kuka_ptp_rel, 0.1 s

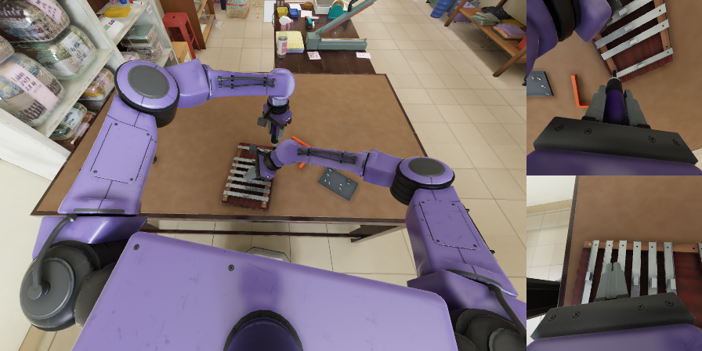R joints 78 14 73 83 -50 -42 133, 433 136 74, -18 67 -72, 97 25 0, 1. L joints 106 10 56 67 -39 -81 35, 592 55 169, 2 0 -100, 58 81 1, 31. Torso joints 763. Base. Camera 113 12 700, 47 9 -88, 19 -98 0

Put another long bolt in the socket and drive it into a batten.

R: GRIP(5.6)
L: GRIP(20.9)
